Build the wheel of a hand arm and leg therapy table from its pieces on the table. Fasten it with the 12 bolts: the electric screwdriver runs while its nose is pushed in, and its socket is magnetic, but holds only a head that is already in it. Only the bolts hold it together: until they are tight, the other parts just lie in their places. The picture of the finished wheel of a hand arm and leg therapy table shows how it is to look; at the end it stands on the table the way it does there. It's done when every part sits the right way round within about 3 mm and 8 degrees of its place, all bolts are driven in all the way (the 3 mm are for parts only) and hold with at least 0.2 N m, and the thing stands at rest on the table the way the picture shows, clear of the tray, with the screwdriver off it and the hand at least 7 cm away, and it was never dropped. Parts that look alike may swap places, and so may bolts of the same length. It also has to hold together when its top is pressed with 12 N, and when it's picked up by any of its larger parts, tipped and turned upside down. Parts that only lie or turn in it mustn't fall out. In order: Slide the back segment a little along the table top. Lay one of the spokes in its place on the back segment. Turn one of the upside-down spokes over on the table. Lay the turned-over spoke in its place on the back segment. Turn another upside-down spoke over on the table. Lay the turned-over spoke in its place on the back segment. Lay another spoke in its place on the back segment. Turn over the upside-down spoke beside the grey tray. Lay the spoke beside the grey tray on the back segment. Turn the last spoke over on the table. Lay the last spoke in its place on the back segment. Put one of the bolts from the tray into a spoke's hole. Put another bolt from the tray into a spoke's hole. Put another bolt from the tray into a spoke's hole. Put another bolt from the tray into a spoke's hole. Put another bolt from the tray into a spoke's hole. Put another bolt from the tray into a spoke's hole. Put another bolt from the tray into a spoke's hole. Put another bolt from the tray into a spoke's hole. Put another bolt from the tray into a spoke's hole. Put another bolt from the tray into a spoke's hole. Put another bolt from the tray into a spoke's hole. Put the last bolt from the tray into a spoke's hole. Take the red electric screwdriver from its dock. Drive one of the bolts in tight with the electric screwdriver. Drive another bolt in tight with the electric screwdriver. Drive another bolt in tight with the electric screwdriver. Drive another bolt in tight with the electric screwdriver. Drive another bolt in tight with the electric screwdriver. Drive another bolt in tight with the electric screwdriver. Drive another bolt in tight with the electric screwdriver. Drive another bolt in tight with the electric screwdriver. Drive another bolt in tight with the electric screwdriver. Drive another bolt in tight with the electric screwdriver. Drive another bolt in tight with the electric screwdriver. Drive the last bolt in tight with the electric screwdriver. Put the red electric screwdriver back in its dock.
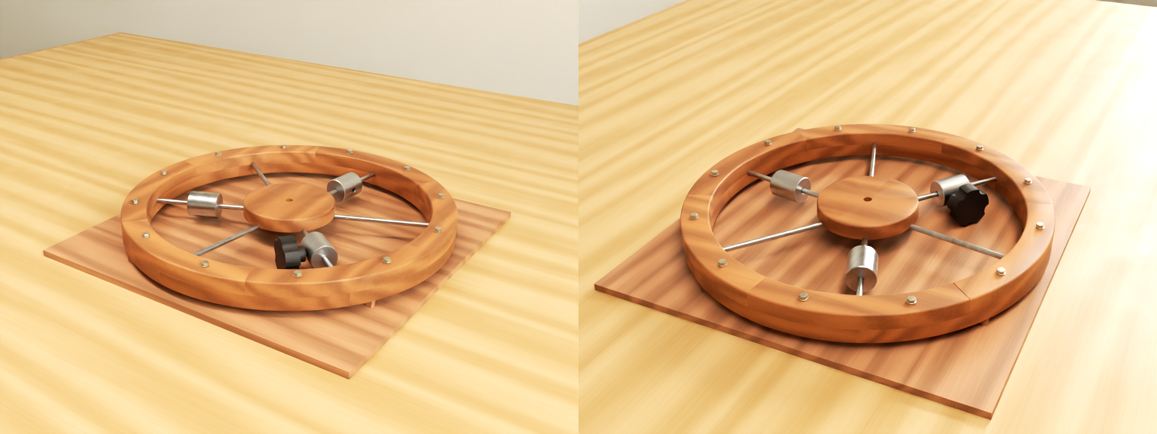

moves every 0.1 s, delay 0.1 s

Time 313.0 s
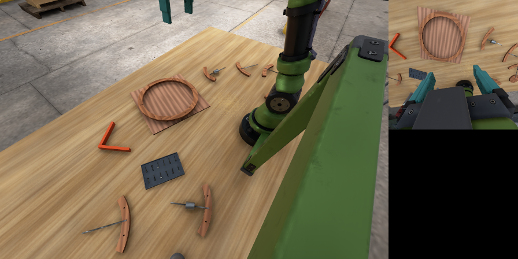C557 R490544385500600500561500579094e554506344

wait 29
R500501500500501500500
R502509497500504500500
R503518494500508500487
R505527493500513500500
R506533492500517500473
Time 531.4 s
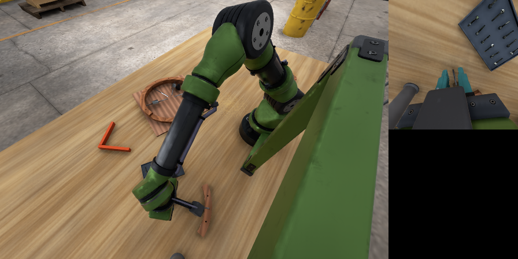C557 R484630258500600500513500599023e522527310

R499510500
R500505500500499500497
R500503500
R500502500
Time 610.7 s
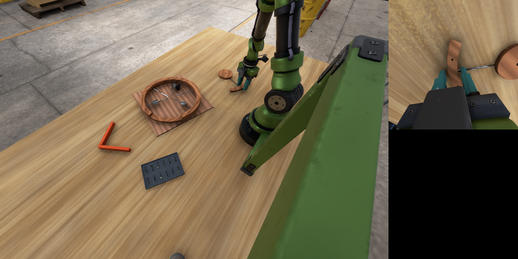C557 R570631404502600501445501584037e553511360

R500501500
hold
hold
R500500500500500500463
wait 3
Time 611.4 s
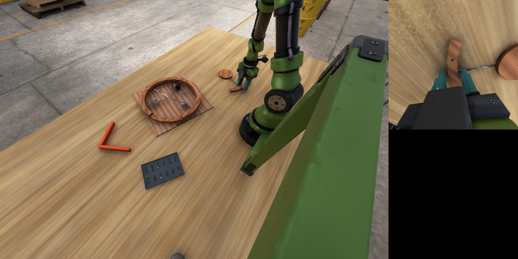C557 R570632404502600501445500584029e553511361

hold
hold
R500499500
R500492500
R500483500
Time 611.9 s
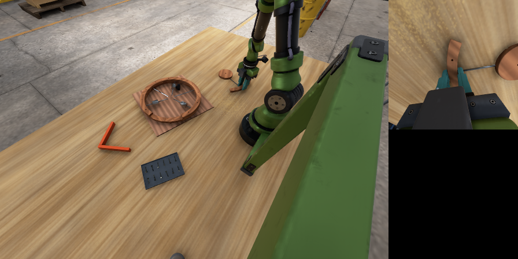C557 R570630404502600501445501584023e553511359

R500474501501500500500
R501469501
R501474500
R500482500
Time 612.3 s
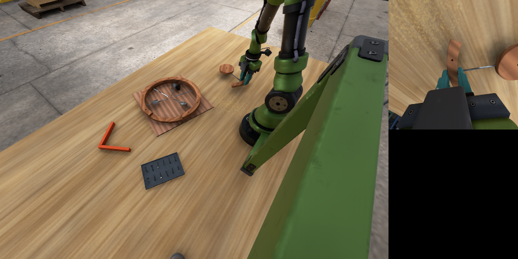C557 R571620404502600502445500584023e558506350

R499491500
R500497500
hold
hold
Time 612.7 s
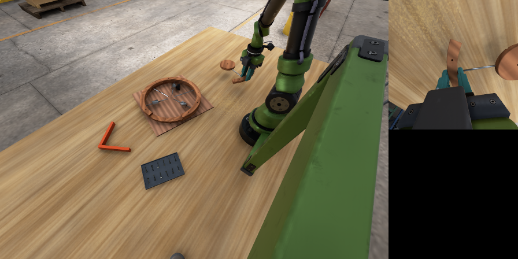C557 R571616404503600501445500584023e560505348

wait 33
R498499500
R490499497500502500500
R481498493500503501500
R469497487501505501500
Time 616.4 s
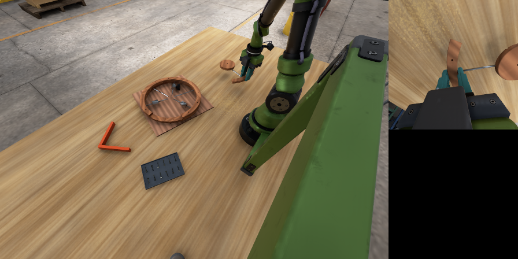C557 R567616402502600501447500585023e560505346

R460495483501507501500
R455495480500508501500
R453495477500508501500
R453495474500508501500
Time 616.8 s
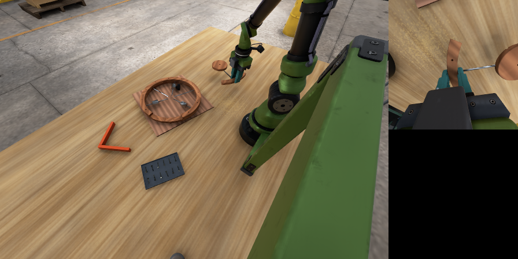C557 R548614394502600502457499590023e563503339

R455496472500508502500
R457497469500508502500
R458498467500508502500
R459499467500508501500
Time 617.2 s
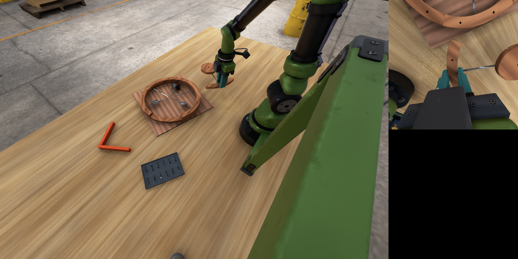C557 R531613382501600502467498594023e564502335

R459499467499509501500
R459499467499509501500
R458500468500509502500
R457500470500510502500e477505487
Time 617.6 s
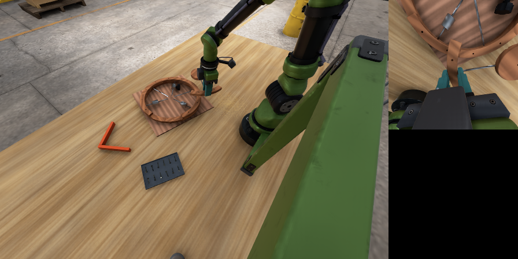C557 R511613366500600502481498598023e558503332

R457501471499510501500
R456501472499510501500
R455501473500510501500e474510491
R455502472500509501500
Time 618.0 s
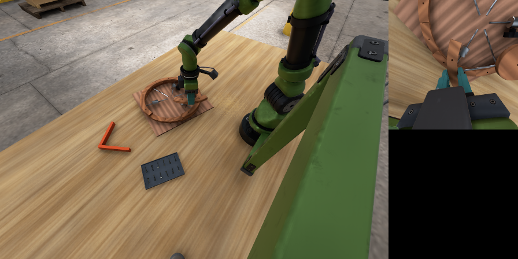C557 R492613354500600501496499600023e546507326

R456503472499507501500e473513493
R458504474499506501500
R464505479500506501500
R475507485
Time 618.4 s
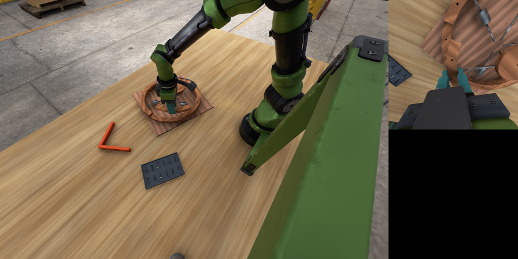C557 R476615343499600500505500600023e535513322

R485507492500501501500
R493504497
hold
hold
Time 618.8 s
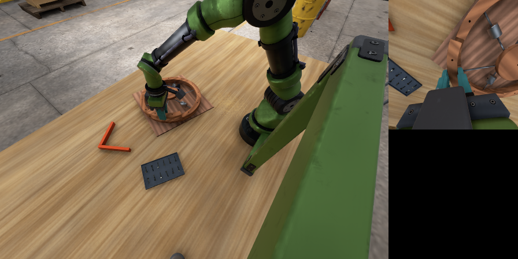C557 R470617340499600500507501600023e532515321

hold
hold
hold
hold
hold
R500500500
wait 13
R500505502
R500516506
R501521509
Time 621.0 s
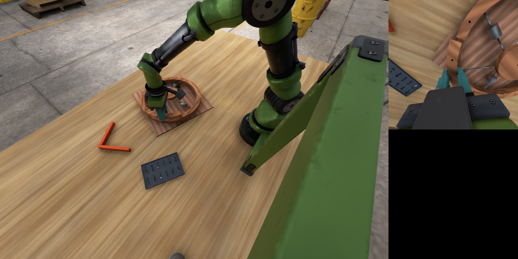C557 R470620341499600500507500600023e530517322

R501515506
hold
R500500501501501499500
hold
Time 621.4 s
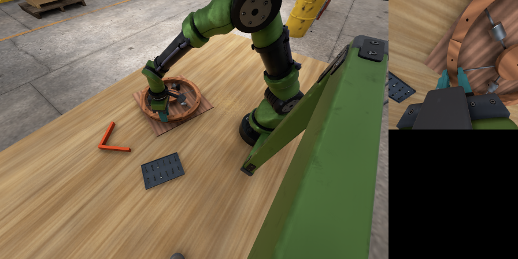C557 R470624343499600500508500600023e528518322

R500500500
hold
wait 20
R500502500
R500505500
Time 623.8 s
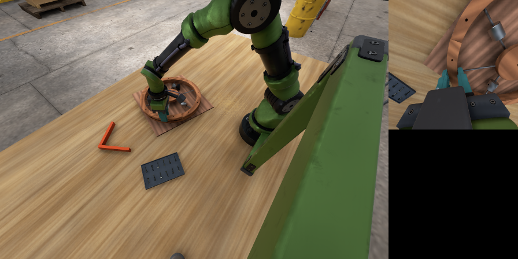C557 R470624343499600500508500600023e528518322

R500507501
R500505501
hold
hold
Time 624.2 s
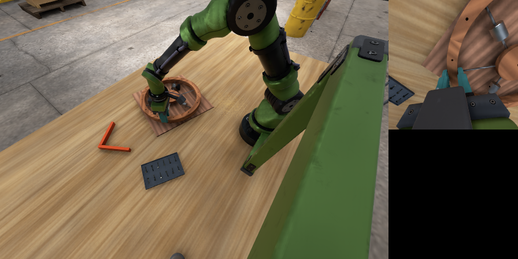C557 R470626343500600500508500600023e527519322

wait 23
R500501500500499500515
hold
R500501500500500500500
hold
hold
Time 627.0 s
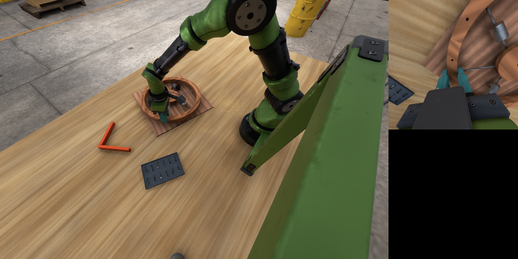C557 R470626343500600500508500600038e527519322

hold
hold
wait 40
R500496499
R500487497499501499500
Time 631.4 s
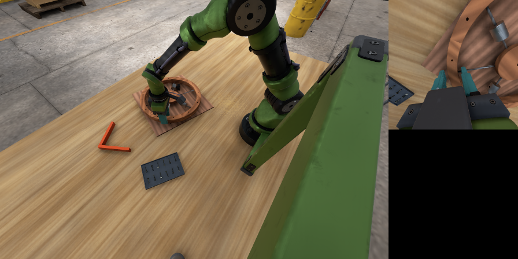C557 R470626343500600500508500600038e527519322

R499479493498504497497
R498476488496509494507
R498477482494512491490
R499481477493513490500
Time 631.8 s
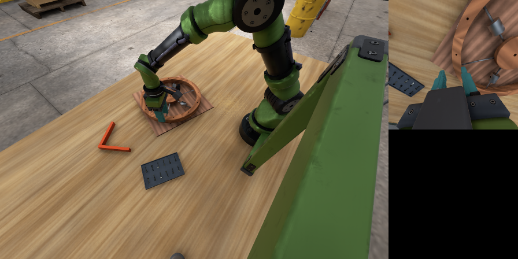C557 R469616338507600494520504598038e528518322

R499486474492514490500
R498489474492514491500
R497491474493514491490
R497495473493513490500
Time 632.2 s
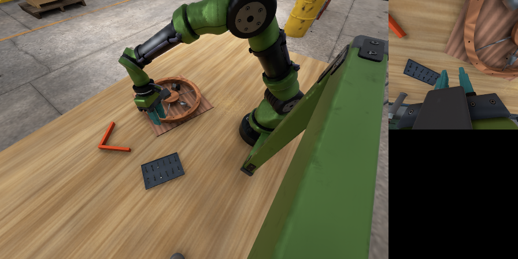C557 R469611327519596481541510591024e525520321

R497498473492513490500
R497499474492514490500e488512495
R496499474493514490500
R496500473493513491500
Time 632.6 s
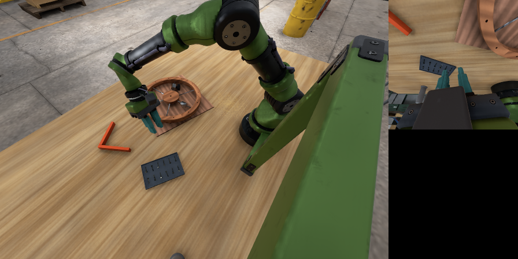C557 R467610315528590465560512579024e520526319

R496500473493514491500
R496500473493514490500
R496502473492513490500
R496506473492514491500
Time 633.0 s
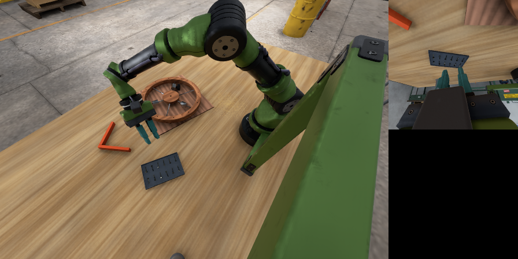C557 R465611302532579448578509562024e516530318

R495509474493514491500
R495512474493513491500
R495516476493513491500
R496522480494512492500
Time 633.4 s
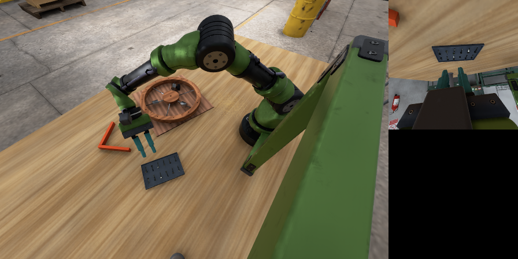C557 R463615292531570436589504546024e512536317

R497524485495509494500
R497521492497505497500
R498515497
hold
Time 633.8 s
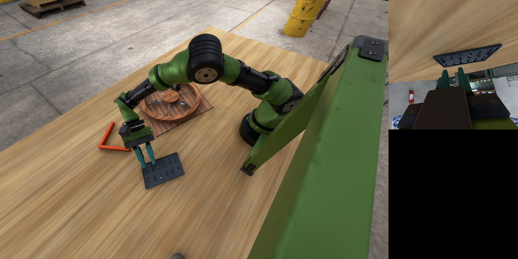C557 R462625288529565430592500538024e508542316

R500502500
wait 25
R500501500500500500495
R501503500500501500500
R501505500500501500495
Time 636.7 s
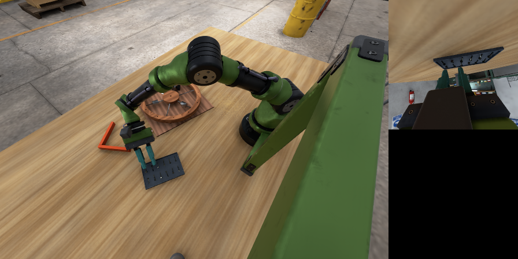C557 R462625288529565430592500538024e508542316

R501506500
R501507500500500500495
R500507500
R500506500500500500495
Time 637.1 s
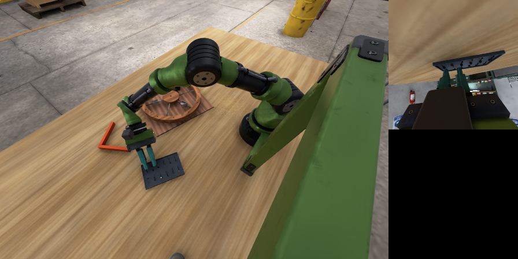C557 R463628288528565430593500538019e507544316

R500505500
R500504500
R499504500
hold
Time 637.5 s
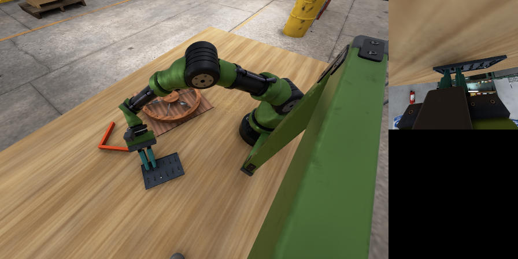C557 R463630288528565430593500538014e507545316

R500502501
R501502501501500500495
hold
hold
R501502500500500500497
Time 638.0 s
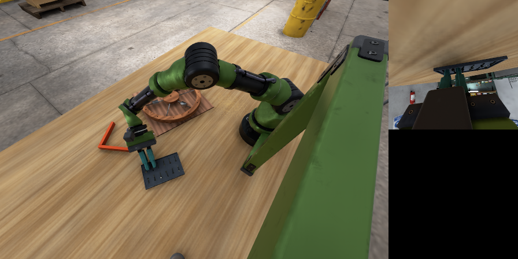C557 R462630288528566430593500537009e507545316

hold
R500502500500500500497
hold
hold
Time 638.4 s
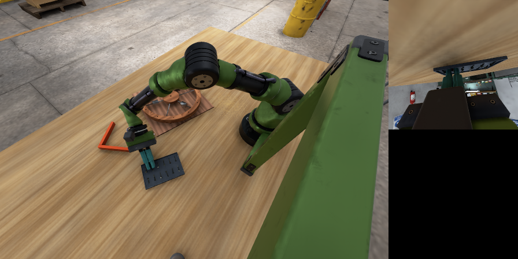C557 R462630288528565430593500537006e507545316

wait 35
R501499501e501499495
R501490502
R499480506502500501500
R498473517507499504500
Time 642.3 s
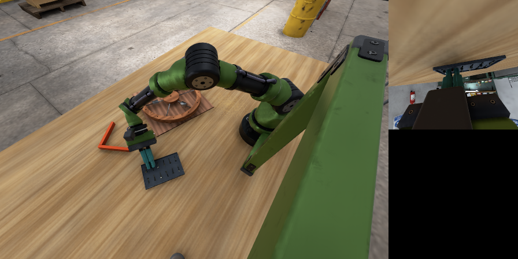C557 R463627288528566430593500537006e508542315

R497471529511498507500
R497473540513498509500
R496478548515497510500
R495482551516497510500
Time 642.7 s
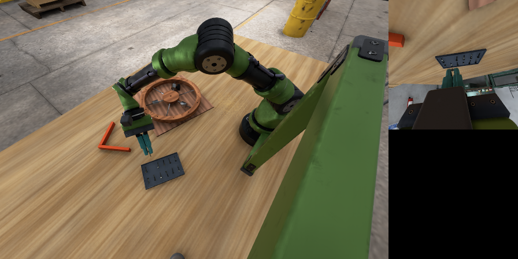C557 R461615303521579443592504540006e515531317

R494487551516497510500
R495492550516497510500
R496496549516497510500
R496498548515497510500e507493499
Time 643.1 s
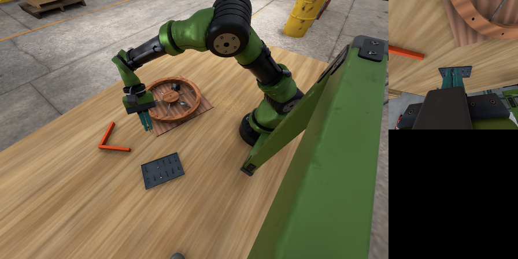C557 R459610325510593464589508545006e520525319

R495500549516497510500
R495500549516497510500e507492505
R495500548516497510500
R495500548516498510500
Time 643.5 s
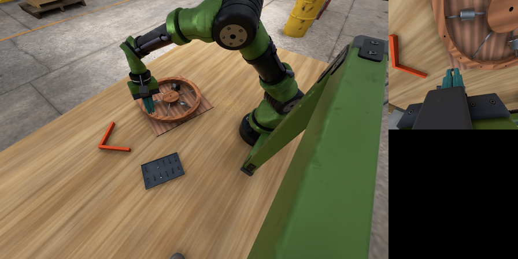C557 R457610346496599487585510552006e523523320

R495500549516498510500
R494499550516497510500
R494499550516497510500
R495499551516497510500
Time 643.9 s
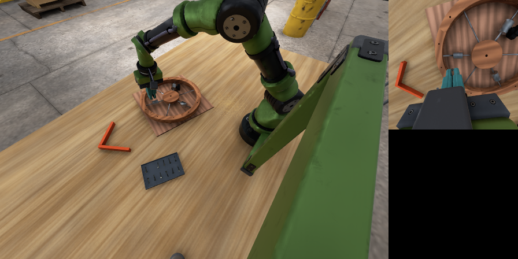C557 R454610370480597513581509558006e524521322

R495500552515497511500
R495501554515498511500
R495504553515498510500
R495510547513498508500
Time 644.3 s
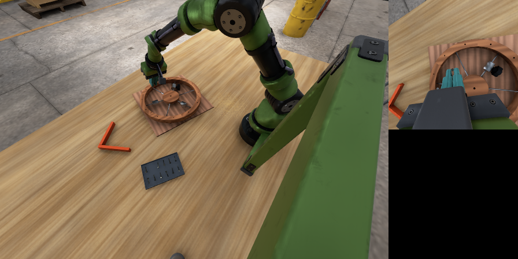C557 R452610391466589530578508562006e523522329

R495515538510498506500
R497517522
R499515509
R499509502
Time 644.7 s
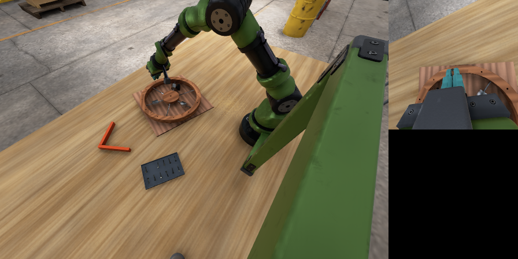C557 R451617405459582540576506565006e520525337

R500503500
hold
R500500499
hold
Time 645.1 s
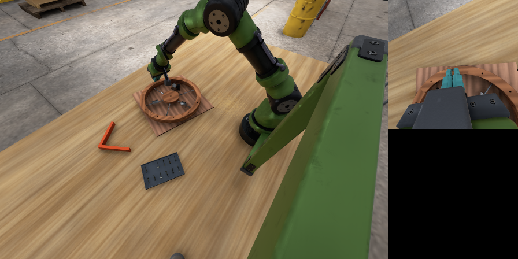C557 R451618404459582539576506565006e519526337

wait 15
R500502500500500501500
R500506500
R500509500499500501500
R500508500498500501500
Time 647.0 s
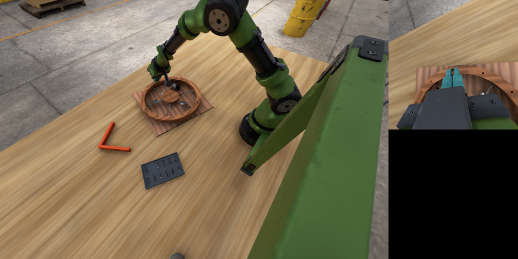C557 R451620404458582539576507565006e519526339

R500504500499500501500
hold
hold
hold
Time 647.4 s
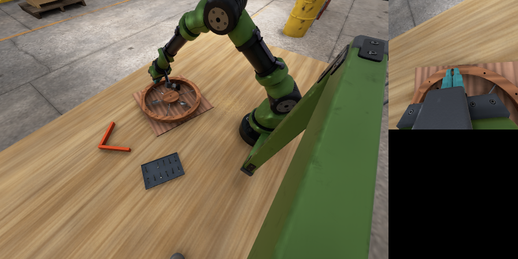C557 R451621404457582538576509565006e519526340

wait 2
R500501500
R500502500
R500503500
R500503500
R500502500
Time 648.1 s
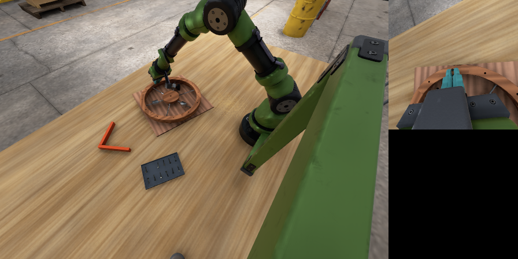C557 R451622404457582538576509565006e519526341

R500502500500500500507
hold
hold
hold
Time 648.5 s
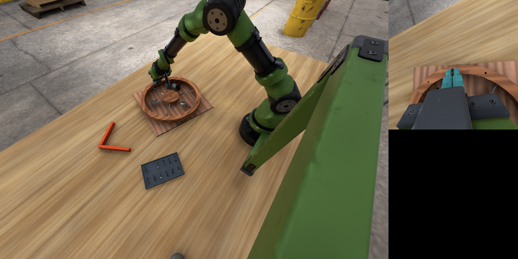C557 R451623404457582538576509565013e519527341

hold
hold
hold
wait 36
R500495498
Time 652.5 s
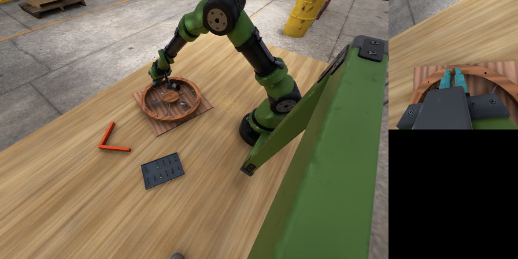C557 R451623404457582538576509565013e519527341

R501487495499500500505
R503481483496501497500
R506479468492501494500
R508482455489501492500
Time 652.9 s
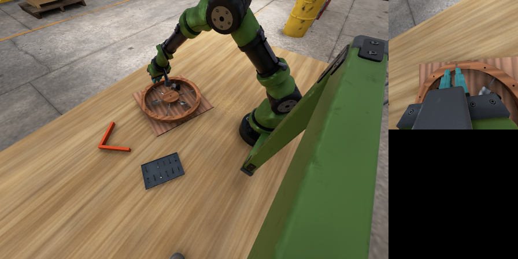C557 R452616397461586533576510564018e522523333

R511487449486502490503
R512492446485502489500
R512495446485502489500
R512498447484502488500
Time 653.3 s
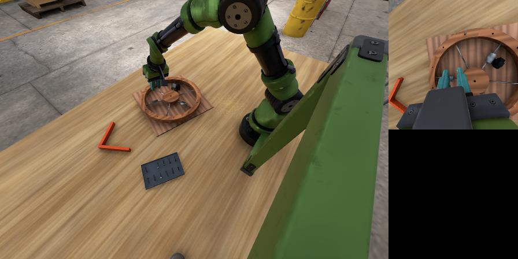C557 R457611374475596515580511559021e526519325

R511500447484502488503
R510501448484502489500
R510501448484502489500
R511500449484502489500
